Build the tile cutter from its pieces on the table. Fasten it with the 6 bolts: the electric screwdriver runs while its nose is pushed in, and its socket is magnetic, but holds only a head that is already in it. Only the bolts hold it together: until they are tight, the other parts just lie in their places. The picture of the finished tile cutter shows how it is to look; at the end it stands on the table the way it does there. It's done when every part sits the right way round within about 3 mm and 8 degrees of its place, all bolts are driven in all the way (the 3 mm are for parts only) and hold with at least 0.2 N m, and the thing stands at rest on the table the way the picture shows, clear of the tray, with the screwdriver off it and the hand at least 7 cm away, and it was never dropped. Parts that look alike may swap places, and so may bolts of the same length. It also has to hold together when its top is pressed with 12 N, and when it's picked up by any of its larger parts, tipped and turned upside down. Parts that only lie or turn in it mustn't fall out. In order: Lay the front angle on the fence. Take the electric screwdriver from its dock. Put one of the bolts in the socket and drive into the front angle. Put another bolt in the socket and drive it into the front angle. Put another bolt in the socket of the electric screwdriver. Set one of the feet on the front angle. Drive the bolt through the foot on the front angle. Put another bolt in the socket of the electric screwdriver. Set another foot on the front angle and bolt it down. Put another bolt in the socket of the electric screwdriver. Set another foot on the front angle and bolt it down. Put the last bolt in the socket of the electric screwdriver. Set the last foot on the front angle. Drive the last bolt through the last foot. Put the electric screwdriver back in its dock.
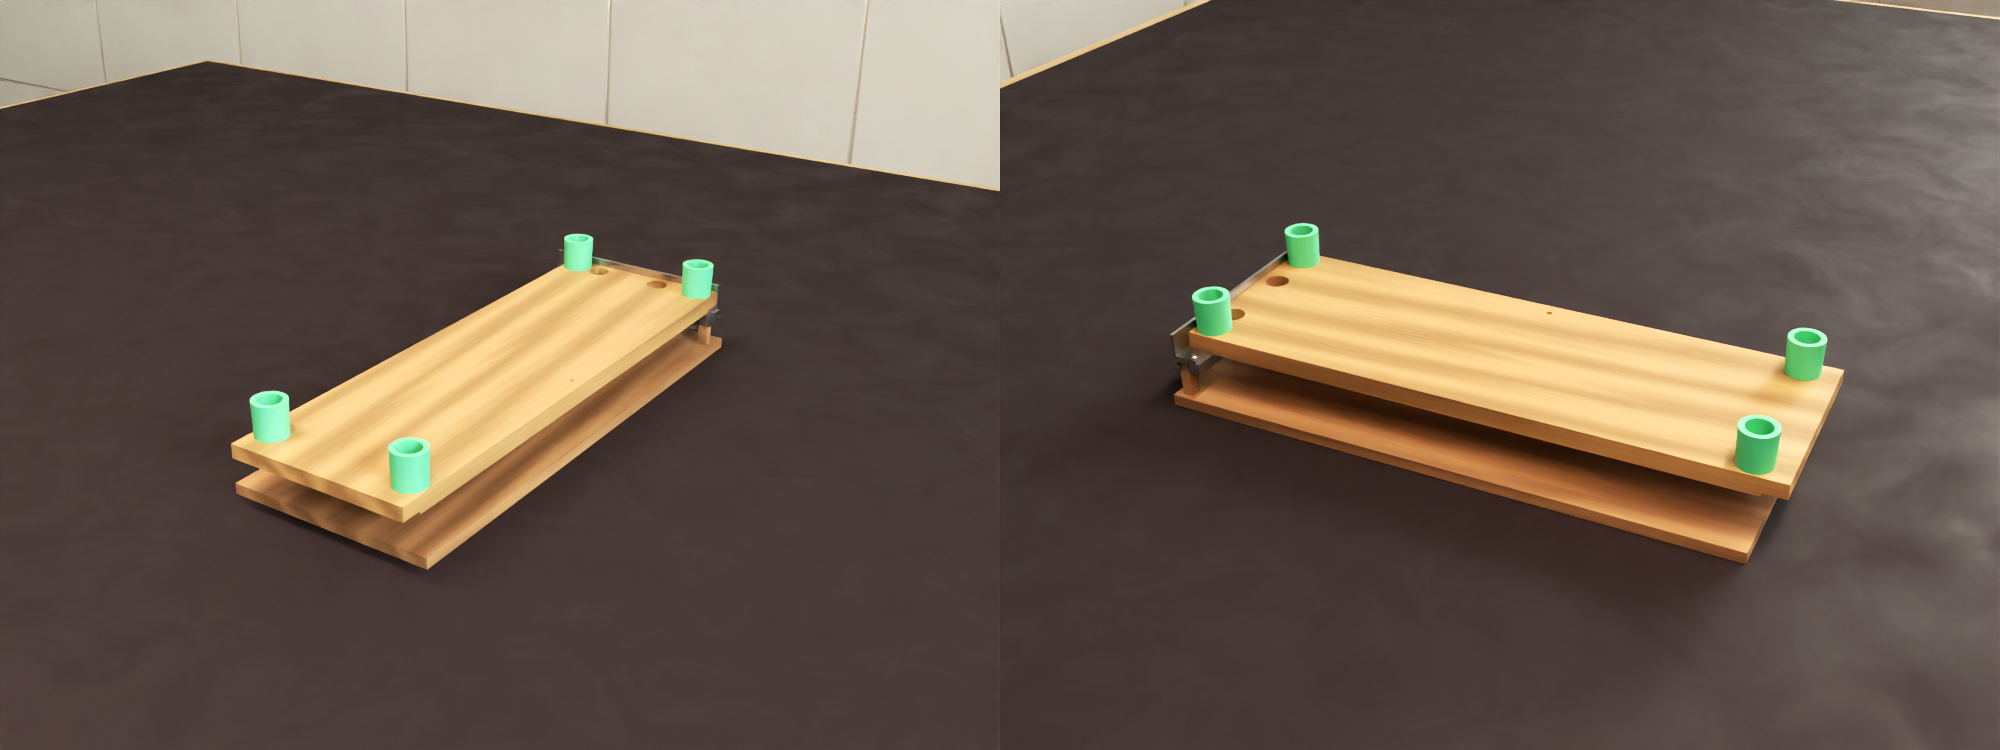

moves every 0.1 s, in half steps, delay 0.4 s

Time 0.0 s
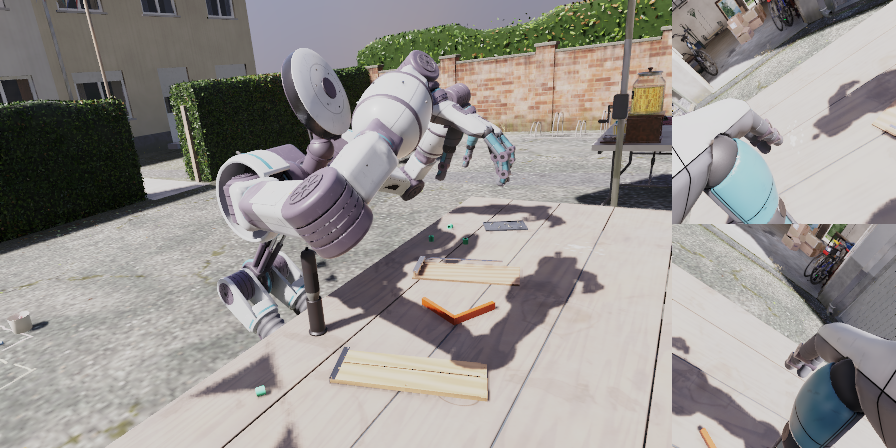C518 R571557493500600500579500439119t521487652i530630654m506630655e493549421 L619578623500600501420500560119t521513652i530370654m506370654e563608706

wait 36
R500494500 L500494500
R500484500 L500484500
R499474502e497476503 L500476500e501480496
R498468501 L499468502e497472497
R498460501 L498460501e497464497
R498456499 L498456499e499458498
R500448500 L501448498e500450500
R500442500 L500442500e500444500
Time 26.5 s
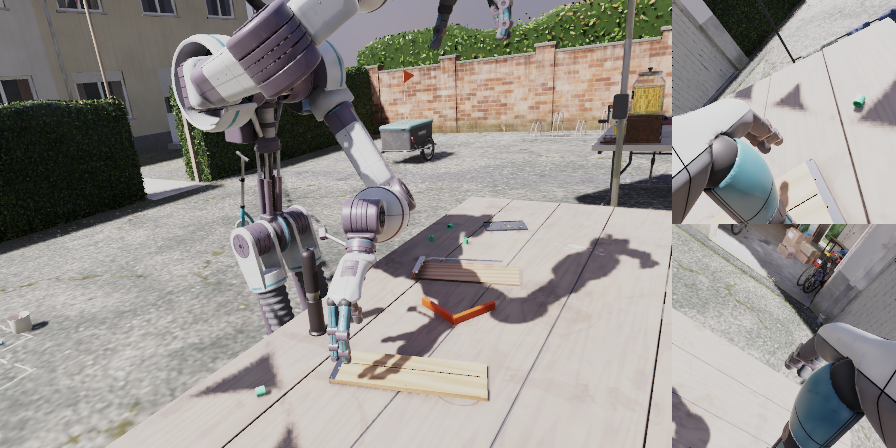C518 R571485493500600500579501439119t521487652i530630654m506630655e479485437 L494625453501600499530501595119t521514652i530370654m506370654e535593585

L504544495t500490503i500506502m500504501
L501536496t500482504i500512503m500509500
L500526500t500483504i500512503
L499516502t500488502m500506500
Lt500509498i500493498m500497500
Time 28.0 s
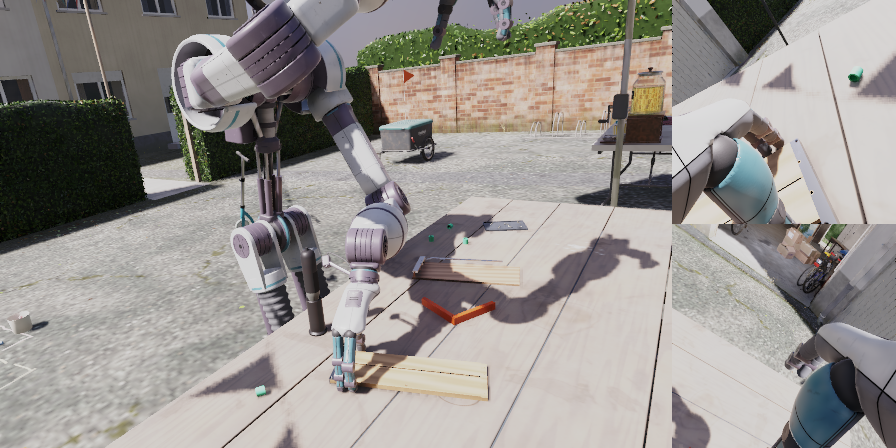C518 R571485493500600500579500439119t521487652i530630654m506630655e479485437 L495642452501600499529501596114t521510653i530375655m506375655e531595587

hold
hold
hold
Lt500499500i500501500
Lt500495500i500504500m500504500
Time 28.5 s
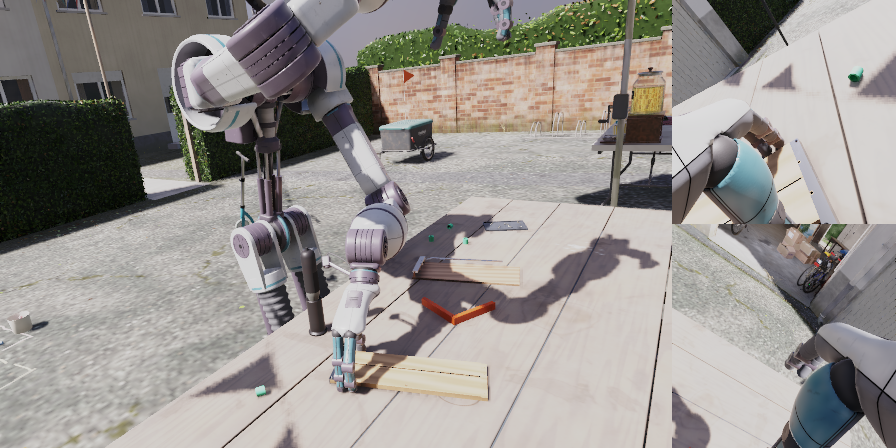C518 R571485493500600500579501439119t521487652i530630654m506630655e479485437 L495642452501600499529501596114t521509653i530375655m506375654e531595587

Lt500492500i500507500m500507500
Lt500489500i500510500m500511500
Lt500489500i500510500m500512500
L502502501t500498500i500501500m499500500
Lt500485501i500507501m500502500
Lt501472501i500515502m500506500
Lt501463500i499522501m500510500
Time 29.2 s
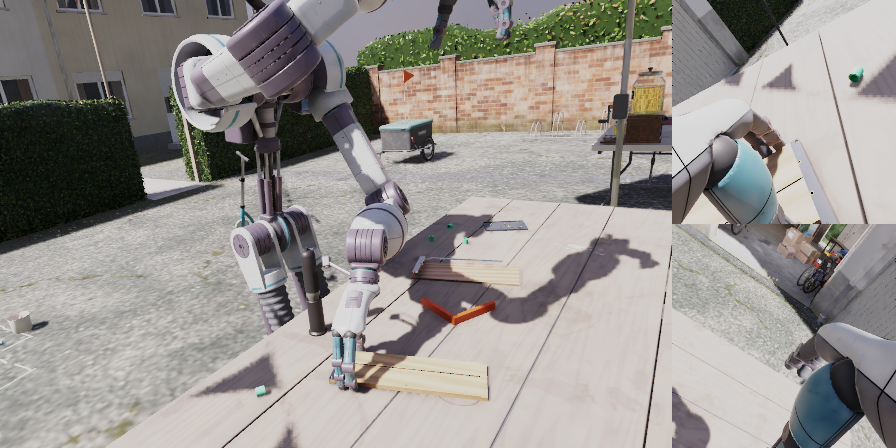C518 R571485493500600500579501439119t521487652i530630654m506630655e479485437 L495642452501600499529501596099t521502653i530382654m506382654e531595587

L501504498m500511500
L501502498t501464499i499524501m500513500
hold
hold
hold
L500502500
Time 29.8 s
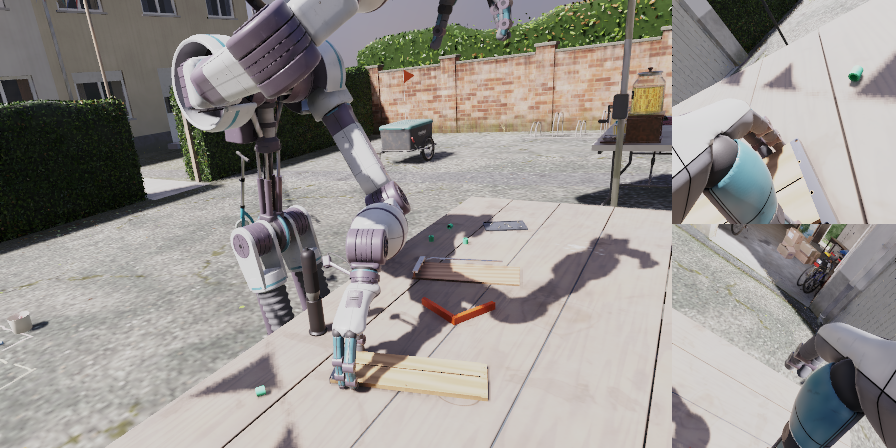C518 R571485494500600500579500439119t521487652i530630654m506630655e479485437 L495642452501600499529501596097t521500653i530383655m506382654e531595587

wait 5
Le479510502
hold
hold
hold
L500498500
L502484499502500507500
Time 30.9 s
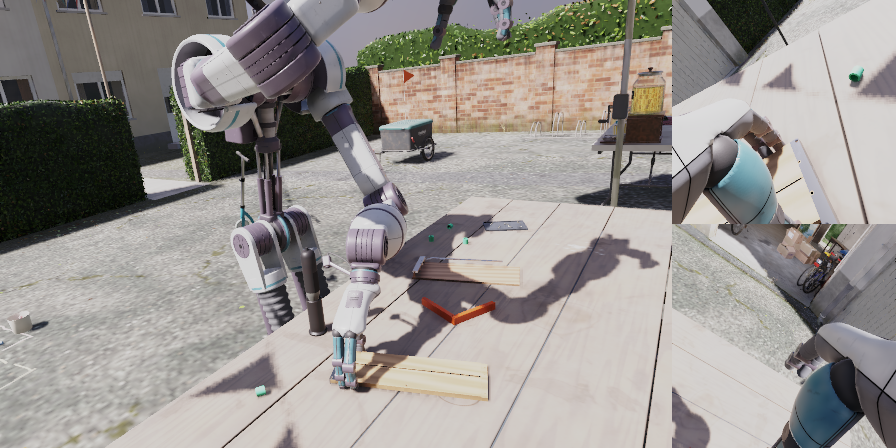C518 R571485493500600500579501439119t521487652i530630654m506630655e479485438 L495642452501600499529501596096t521500653i530383655m506383654e529596587

L507466498505500514500
L514444495506500522500
L519432493509500529500
L525424486510498532500
L526424480509494534500
L527424470509490534500
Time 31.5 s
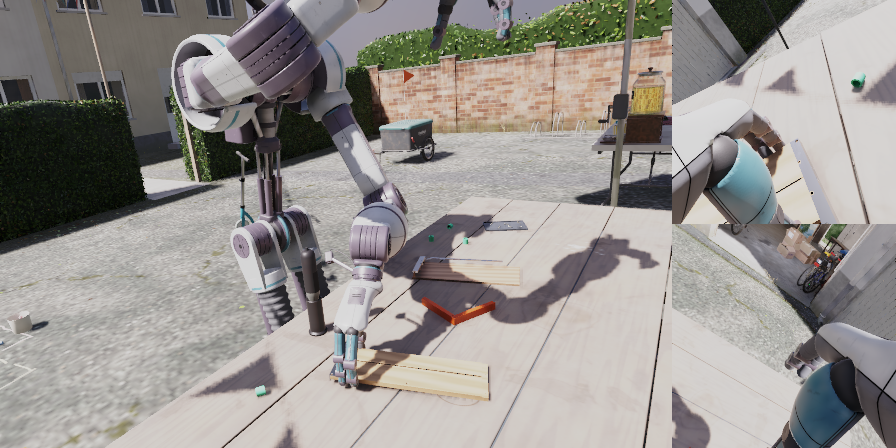C518 R571485493500600500579500439119t521487652i530630654m506630655e479485437 L495639452496600500529501596096t521500653i530383655m506383654e530596586

L527430462508486533500
L529436456506482531500e511478466
R499502498 L531444455505478528500e526470472
R497516489505500495500e473504484 L538448450503476526500t503464499
R492532477511500491500 L541452449501474525500e524472480
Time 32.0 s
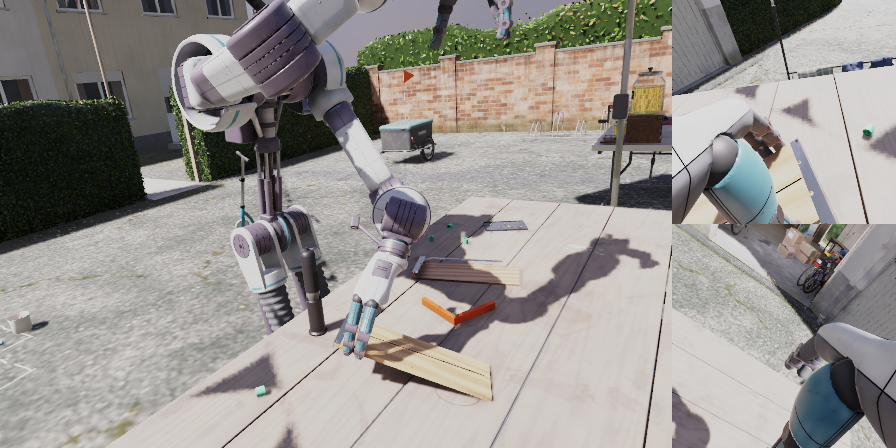C518 R571485493500600500579501439119t521487652i530630654m506630655e479485438 L500619448468594507525501597096t521500653i530383655m506383654e534590579

R482556460516502488500 L540460453501472525500e528476489
R477570448519502482500 L545460456498472522500
R475580439524502480500 L545464463498472522500e511494499
R471586438526502480500 L544468467496472524500e521490506
R471584438524502480500 L549468472496470522500
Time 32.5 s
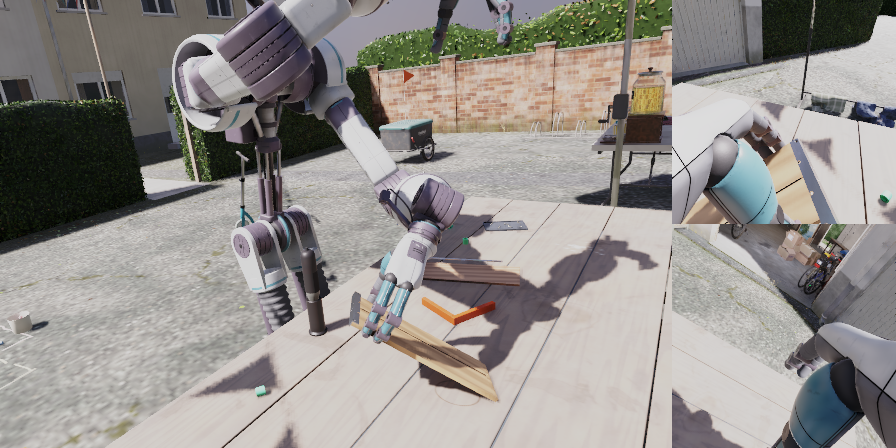C518 R571488492503600504579500439119t521486652i530630654m506630655e473487435 L508603435443582502505501600096t521500653i530383655m506383654e539583571

R471584438525502478500 L552472477494470521500
R473590439527502478500 L550478483494472521500
R474592437527502478500e365566501 L551478487492472521500
R476590437525502478500 L554476492492472521500
R473592439525504478500 L554480498490472522500
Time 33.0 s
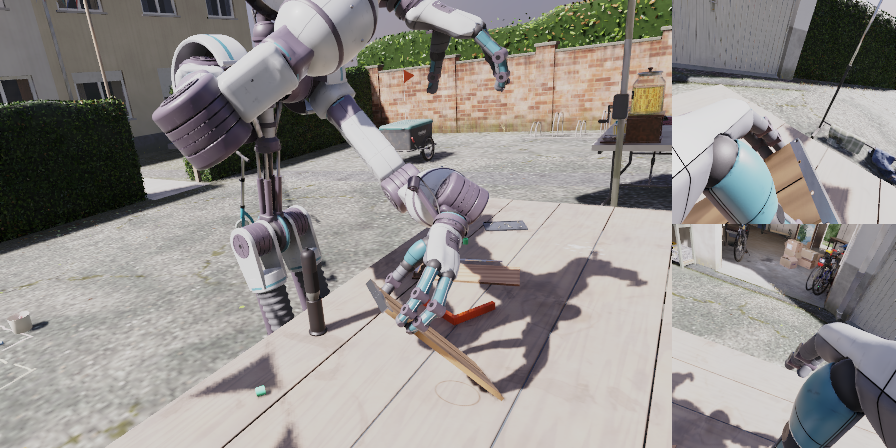C518 R564508477520595523578499437119t521486652i530630654m506630655e445511426 L520592424428568484479501598096t522500653i530383655m506383654e544580570

R473590439527504478500 L557480505488472522500e497516532
R473592439527502478500 L557484511488472522500e513510543
R476590437525502478500 L557488518486474521500t501464499e517512550
R476594437524504480500 L555490525484476521500e514516554
R474592437527504478500 L555494534484478522500e513518559
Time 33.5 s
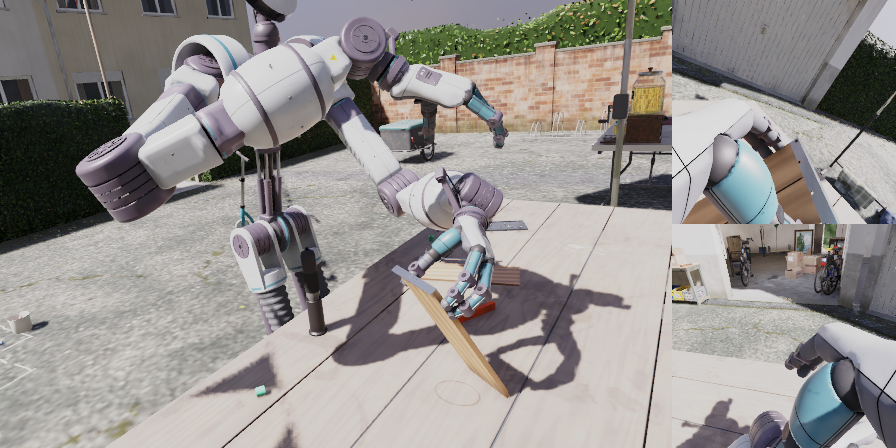C518 R558532461538582543576498436119t521486652i530630654m506630655e411528427 L534585419423551461455501589096t522500653i530383655m506383654e541585574

R474590437527502478500 L553498541481480524500e514516562
R475588439524502480500 L549500542482484522500
R480584443522504481500 L543502539483488518500
R482584445522504481500 L533504530486494515500
R480590443523502484500m497500500 L525504521491496512500t501464498
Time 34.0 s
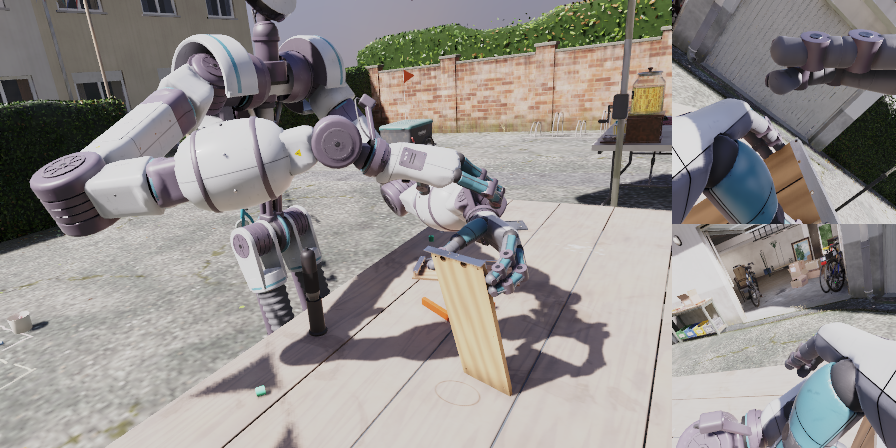C518 R551555446553561559575498434119t521486652i530630654m506630655e387533433 L550580424427529438435501576096t522500653i530383655m506383654e545588587

R482588443524502482500m499500500 L515502512494498507500t499514500i501495499m500504501
R501498502499500502500 L501502498500500500500t499524501i501488499m500499500
Lt499524501i501487499m500497500
hold
L496512505
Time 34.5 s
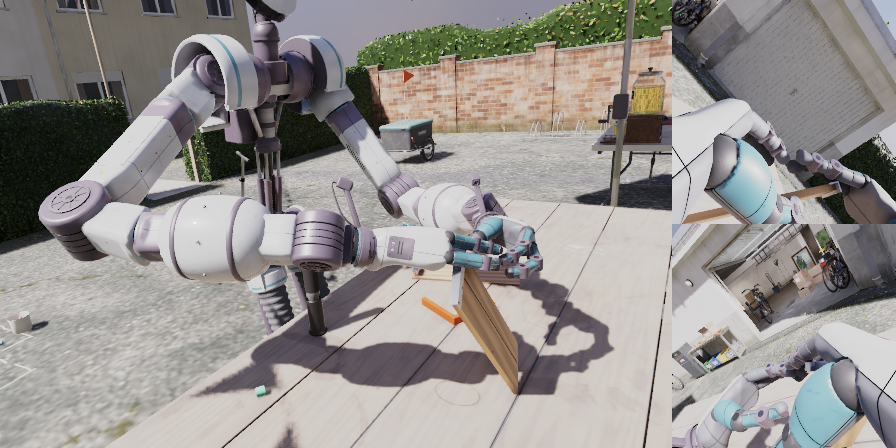C518 R546576430563537568574499432119t521486652i530630654m506630654e382550443 L560579433430509429428500570046t523466653i529405656m506394654e542593597

hold
hold
hold
hold
hold
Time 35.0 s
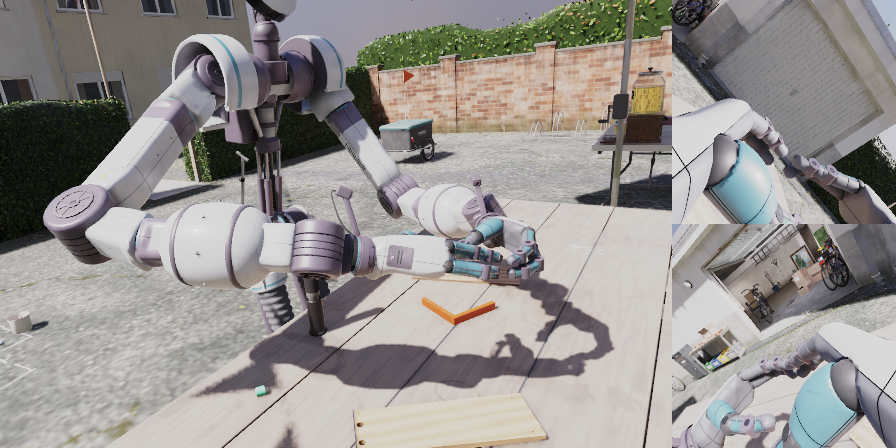C518 R546577431563538568574499432119t521486652i530630654m506630654e382550443 L560580433430509429428500570079t522491654i530392655m506392654e542593597

R500498500 L500500500
hold
hold
hold
hold
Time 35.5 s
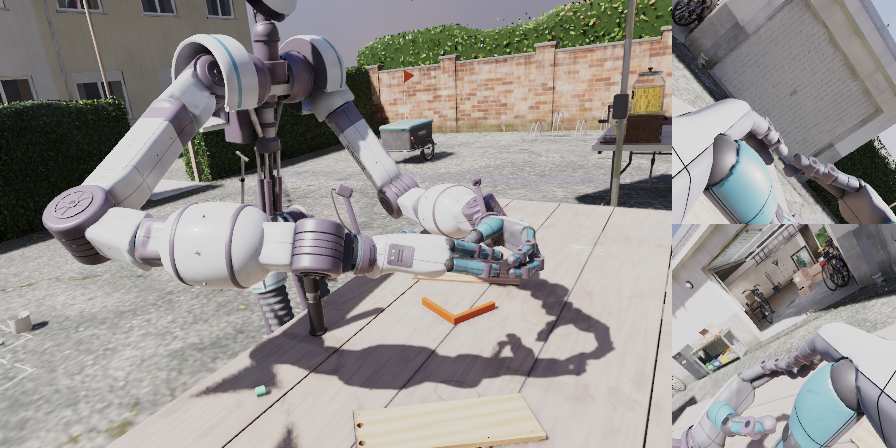C518 R546576431563538568574499432119t522486652i530630654m506630654e382549442 L560579433430509429428500570079t522492654i530392655m506392654e542593597

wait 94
Rm500499500
Ri498500500m500482500
Ri495500500m500444481
Ri493500499m502433457
Ri494500499m503447443
Rm503477457
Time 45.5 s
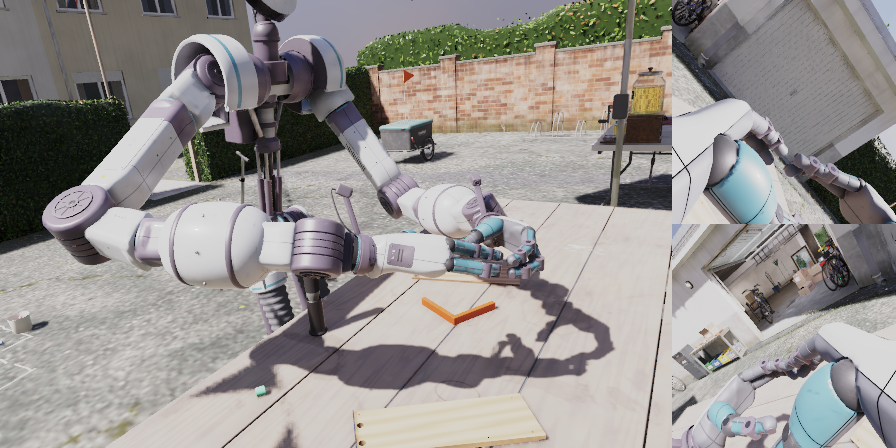C518 R546576431563538568574499432119t521486652i530630654m506629654e382549442 L560579433430509429428500570079t522492654i530392655m506392654e542593596

hold
Rm500499493
hold
Rm500500499
hold
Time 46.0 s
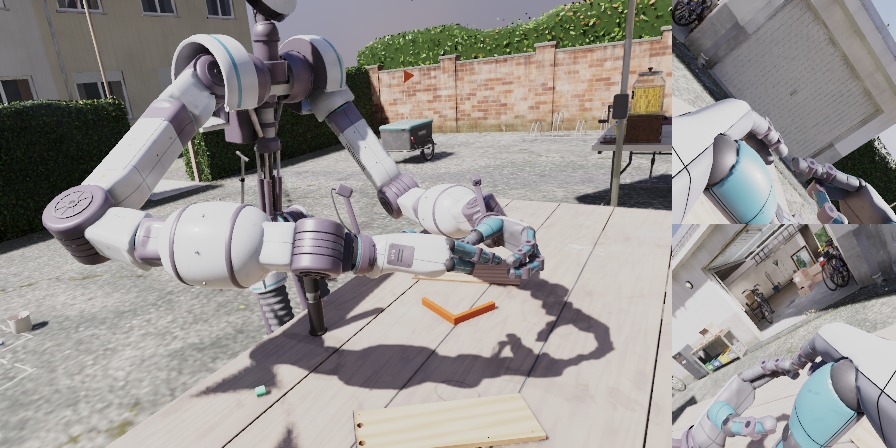C518 R546576431563538568574499432085t522486652i522629653m509555597e382549442 L560579433430509429428500570079t522492654i530392655m506392654e542593596

hold
R495498495 L507500506
R484490483 L518498519
R471486469498500499500t500503501i499490502 L529496531501502498500t500501500i500499500m500499500
R461484460496498501500t500506501i500486502 L537498539504504493500
R455494461491494504500t500509501i500484501 L528504528506506485500t500503500i500498500m500497500
R455510467484488506500t500511500i500488500 L502516501511512476500i500498500
R458528472477486508500t500511500i500489500 L480526476512516470500t500503500i500497500m500497500
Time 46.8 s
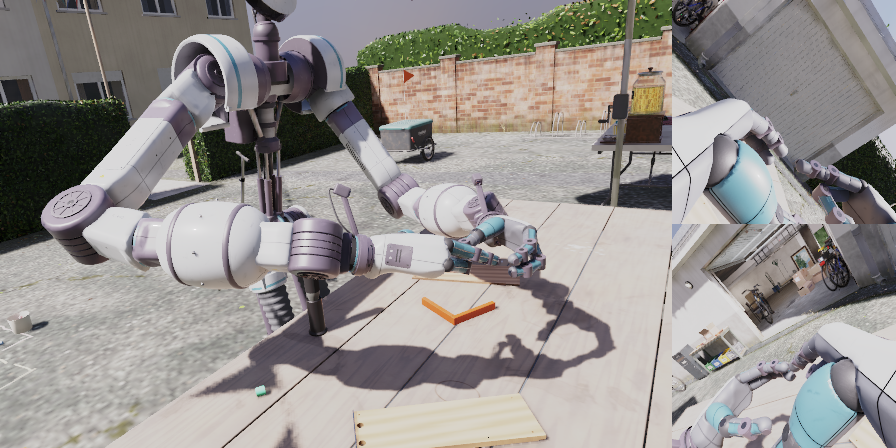C518 R544575429563538568574499432085t522486652i522629653m509555593e381549443 L562579434431509429428500570079t522492654i530392655m506392654e543593598

R463538475472484511500t500511500i500490496 L474528466513516468500t500503500i500497500m500497500
R465542478472482511500t500511500i501489490 L470528465515516467500t500503500i500497500m500497500
R463544484472482511500t500510499i502490485e496486493 L469524469515516467500t500504500i500497500m500497500
R462542488470482512500t500510494i502491485 L469522471515514467500i500497500m500497500
R464542486470482512500t501511486i502491490 L467526470515514467500t500504500i500496500m500496500
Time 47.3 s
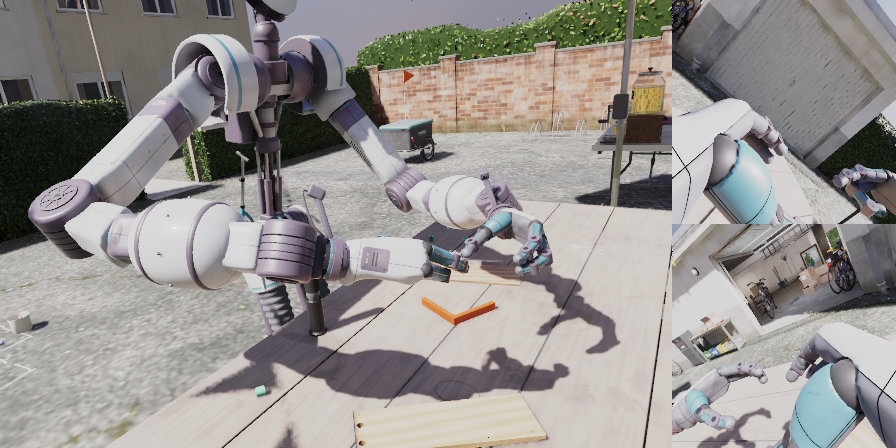C518 R533576420556548567578494438062t522499653i522609654m509555593e376546443 L565583438428525436435506576085t522495654i530389655m506389654e550588599

R465540484470482511500t502511482i502490496 L466520466513516466500
R466546487472482513500t501509486i501490499 L466524466515516467500t500504500i500496500m500496500
R466546489472482513500t501509492i501495500 L467528468515516467500
R466540489470482511500t500509498i500495500 L467526468513516466500t500504500i500496500m500496500
R464540488470482511500t500509499i500497500 L467526468513514466500e507460450
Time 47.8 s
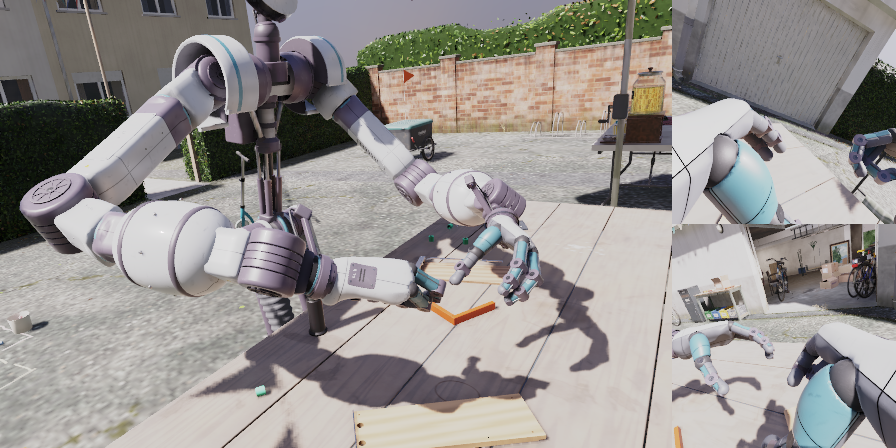C518 R522589415540571558588488454036t523516648i524591636m509555593e375543442 L557591430432554451449513585095t521500654i530385655m506384654e557581590

R464542488470484512500 L466526466515514467500t500503500i500497500m500496500
R464542486470484512500t500502500 L466524464515516467500t500503500i500497500
R464548488472482513500t500501500 L463532467515516469500t500503500i500497500m500496500
R464548488472482511500t500501500 L463530467513516468500t500502500i499498500
R462544486470482511500t501500500 L463526467513516466500t500503499i499497500m500496500
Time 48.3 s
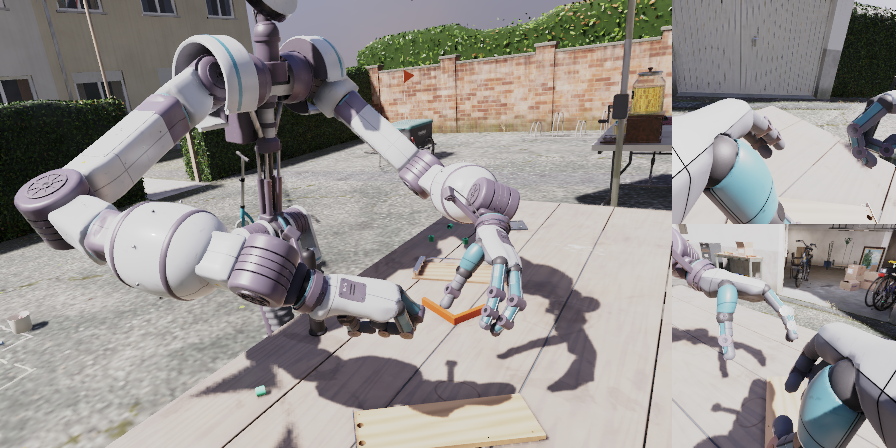C518 R512601411523588542595488473016t524531634i526581635m509555593e373540441 L548600422446578469467515593106t521505653i530379655m506379654e559572577

R462544486470484511500t501502499i501496499m500500499 L463526467513514466500t500503499i500497500m500497500e488456439
R466548489472484511500t501505498i501493498m500499496 L461530467513514466500t500504499i500497499m500496500e493440434
R473556493476486510500t501508497i502492497 L467540470512514470500m500498500e495436436
R483560493484490506500t500501501i500503501m500500501 L475552477510510478500i500497499m500498500e489446447
R490558497491494504500i499506502 L487558488506506487500t500501500e490462462
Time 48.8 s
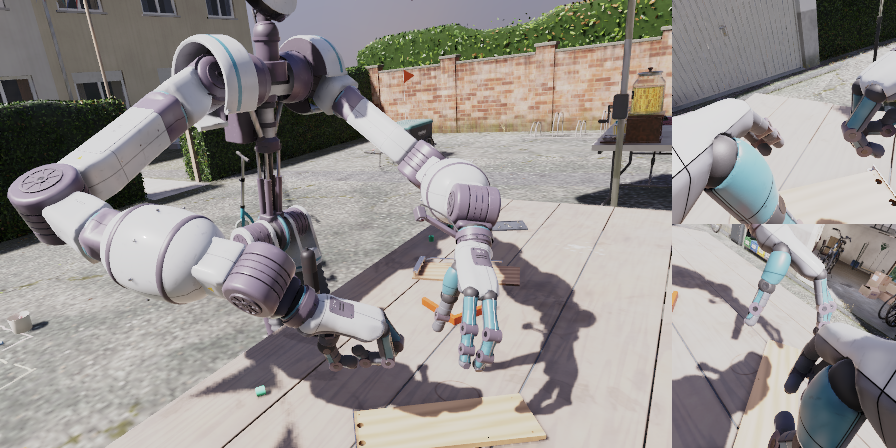C518 R501615406507598516600494493012t524534633i526580635m509555593e370537441 L538609412472595488487508599116t521510653i530373654m506374654e555560557

R496544499 L497546495502502494500m500499500e495480480
R500524500498500501500 L502528501
L501516504500500500500
R502502501
hold
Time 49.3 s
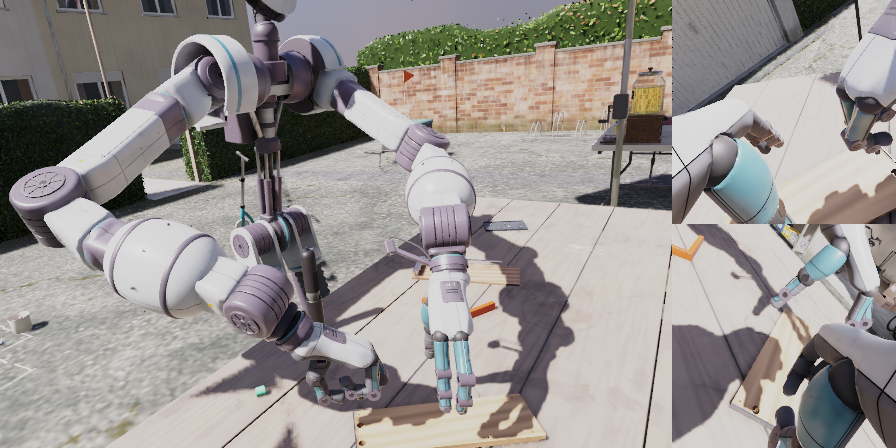C518 R495630404500600502600500503007t525538633i527578635m509554592e371540443 L532621407490600498497501600119t521513652i530373654m506370655e553548546

hold
hold
hold
hold
hold
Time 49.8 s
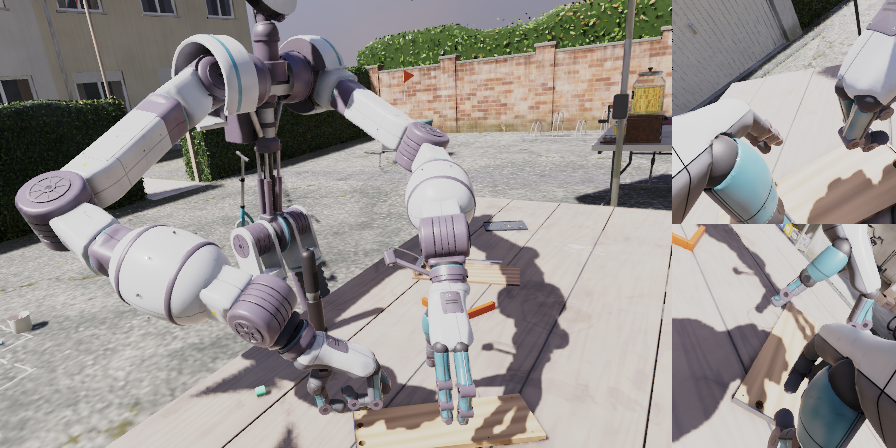C518 R495633404500600500600500503010t525537634i526580635m509554593e372542443 L532624407492600498497502600119t521514652i530371654m506370655e553548545

hold
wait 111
R500512500
R500528500i500499500
R500538500500498500500
R501536498t500501500e512516503
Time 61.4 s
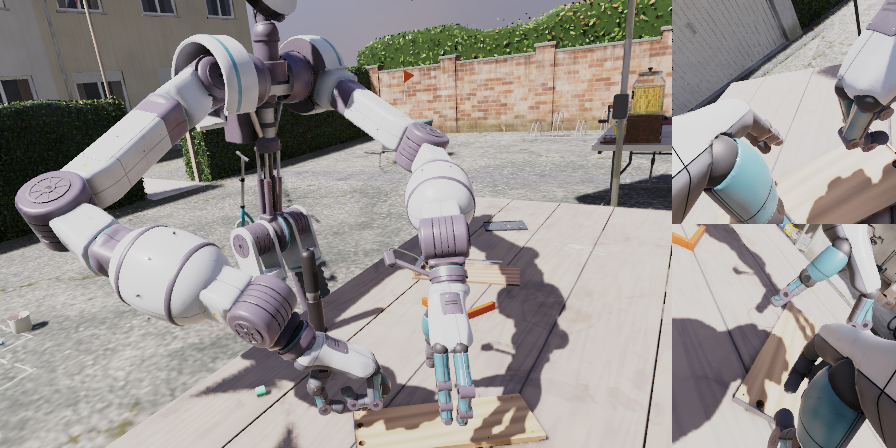C518 R495633404500600500600500503010t525537634i526580635m509554593e371542443 L532625407491600498497502600119t521514652i530371654m506370655e553548545

R501532498
R502524501
R501514502
R500504500
hold
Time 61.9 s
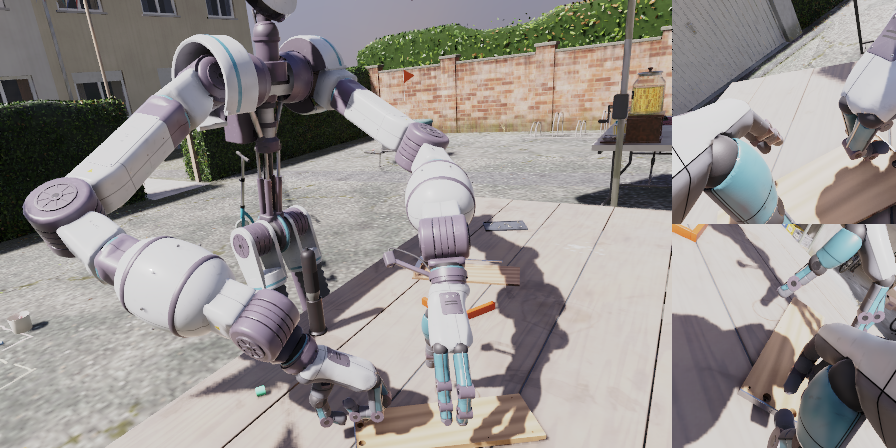C518 R495640404499600501600501504009t524537634i526579635m509554593e374546444 L532625407491600498497502600119t521514652i530371654m506370655e553548545

hold
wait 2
R502504501
R502506501
R499508502
R500508500
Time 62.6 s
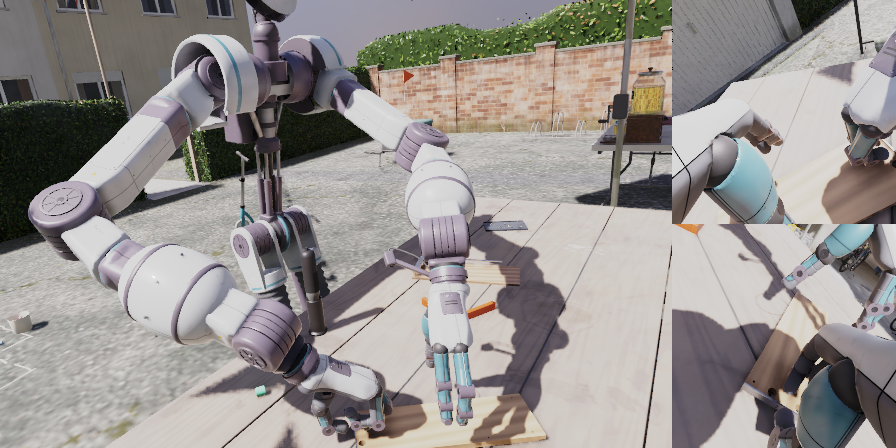C518 R495643404500600500600500504008t525538634i526579635m509554593e375547444 L532625407491600498497501600119t521514652i530371654m506370655e553548545

R500508500
R500506500
R500500500
hold
hold
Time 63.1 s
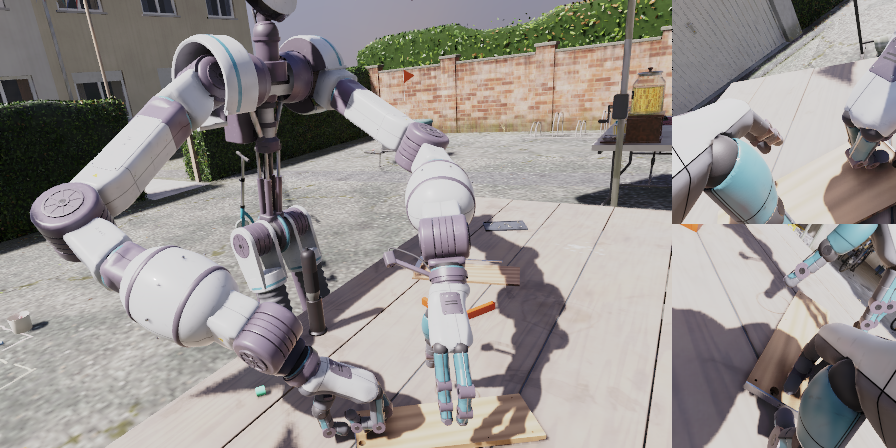C518 R495645404500600500600500504008t525538634i526579635m509554593e375548445 L532625407491600498497502600119t521514652i530371654m506370655e553548545

hold
hold
hold
Ri500500501
Rt499504500i500496501
Rt500501499i500498500
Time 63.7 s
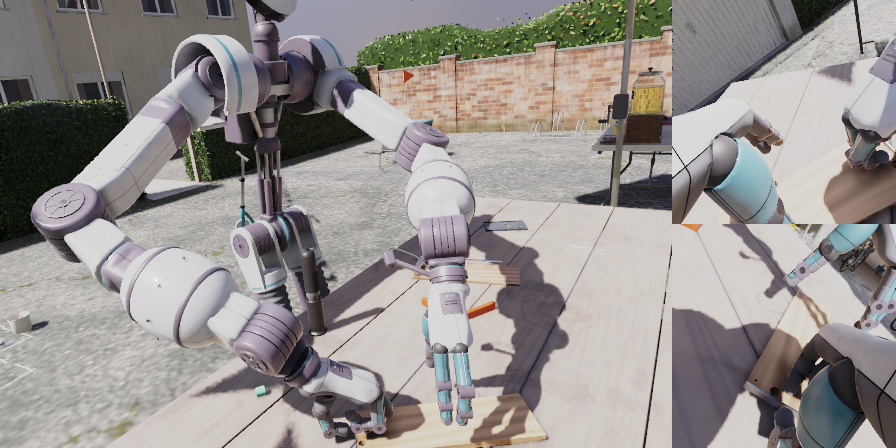C518 R495645404500600500600500504008t525538634i526579635m509554593e375548445 L532625407491600498497502600119t521514652i530371654m506370655e553548545

Rt500505498i501495498m500500497
Rt501509496i502492496m500499496
Rt501510496i502491496
Rm500500496
R500500500t499495503i498505503m500501504
Rt499494504i499504504
R500502500t499495503
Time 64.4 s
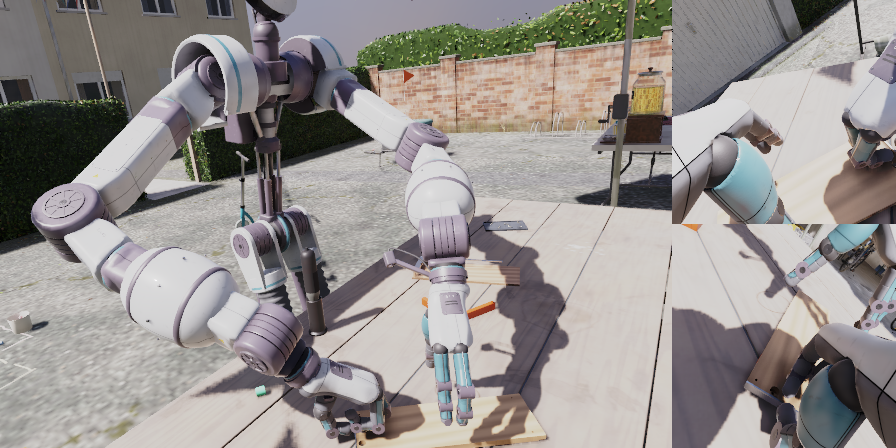C518 R495645404500600500600500504000t525547630i528569632m509554589e375549445 L532625407491600498497502600119t521514652i530371654m506370655e553548545

Rt500501500i500498500m499500500
Rt500501500i500500501m500500501
Rt500501500
Rt500504501i500497501m500500501
Ri500496501
Rt500504500i500495500
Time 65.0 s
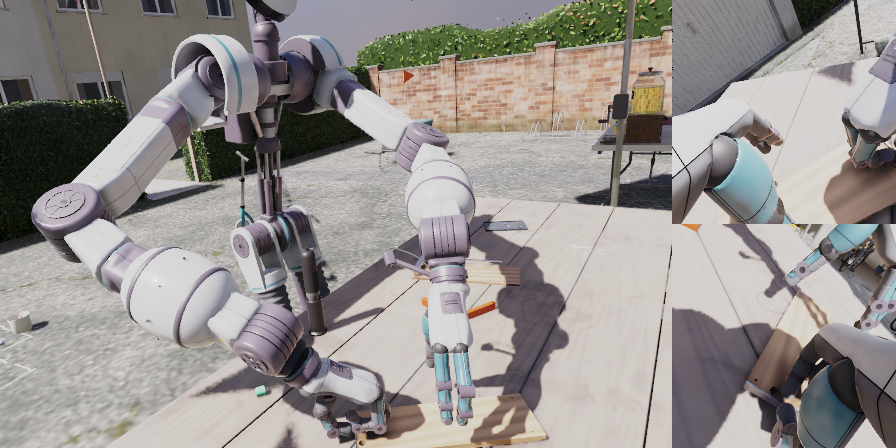C518 R495645404500600500600500504000t524544633i527571635m508554592e375549445 L532625407491600498497502600119t521514652i530371654m506370655e553548545

Rt500504500i501496500
Rt500502499i500498499m500500499
Rt501506497i501496497m500500496
R500502500t501509494i501492495
Rm500500496
Rt501510495i502491496m500500496
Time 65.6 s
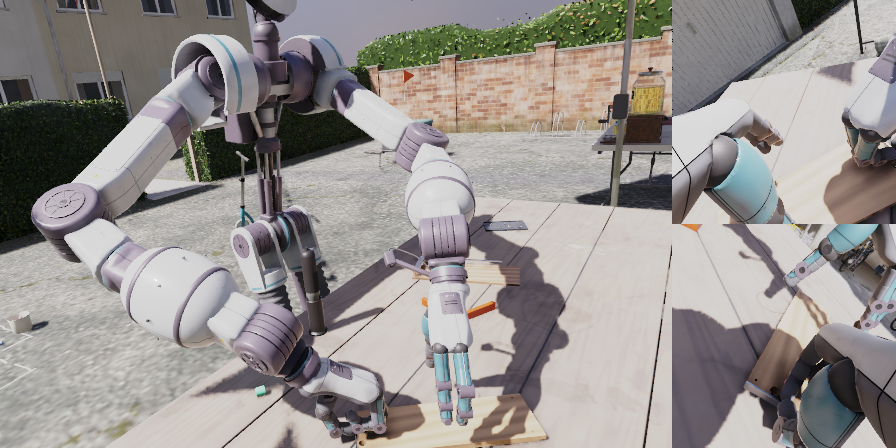C518 R495645404500600500600500504000t524548634i528567635m508554593e375549445 L532625407491600498497502600119t521514652i530371654m506370655e553548545

Rm500500496
Rm500500496
Ri501492495m500500496
Rm500500496e497548532
Rm500500496
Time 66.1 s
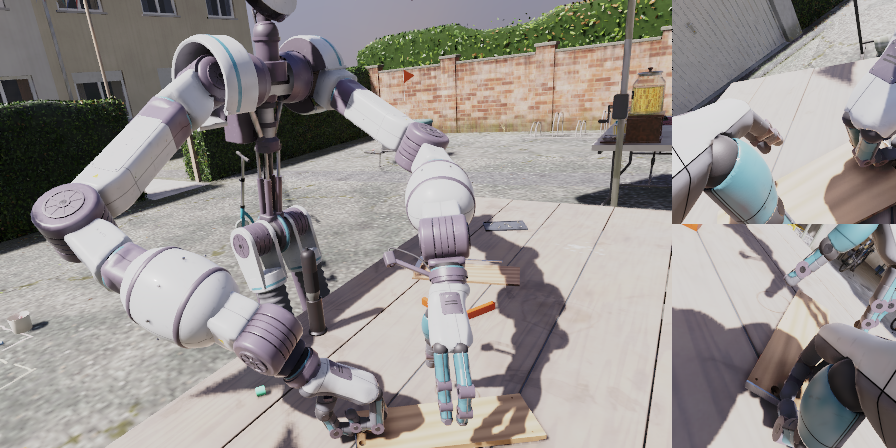C518 R495645404500600500600500504000t524549633i528566635m508555588e375549445 L532625407491600498497502600119t521514652i530371654m506370655e553548545

R498500501m500500496
R500488500499500504500m500501497
R502478499500500508500
R504472499499500510500
R504472501499500510500
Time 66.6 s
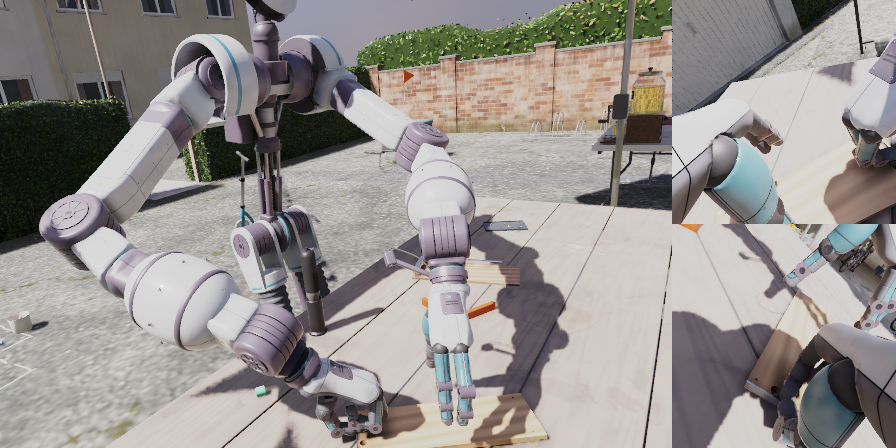C518 R495645404500600501600500504000t524549633i528566635m508555581e375554449 L532625407491600498497502600119t521514652i530371654m506370655e552548545

R502476501500500508500
R502480499500500506500
R502490499
R501496498499500502500
R500500500
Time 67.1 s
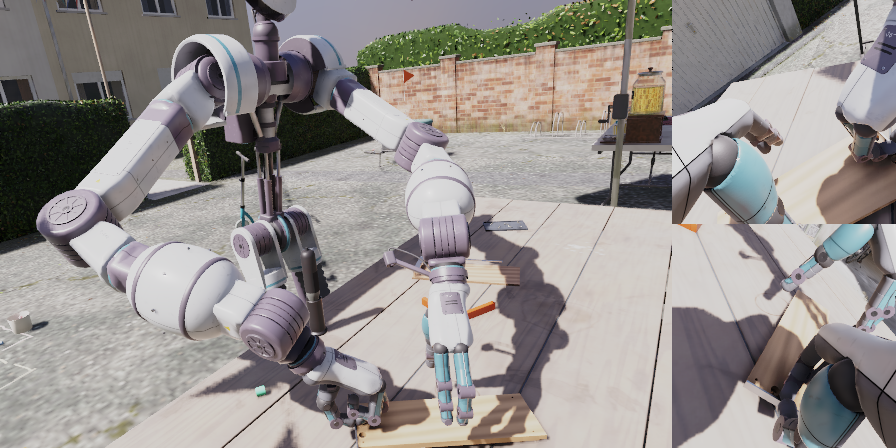C518 R496640404493600500600507504000t524549633i528566635m508556579e376552447 L532625407491600498497501600119t521514652i530371654m506370655e552548545

hold
hold
hold
hold
hold
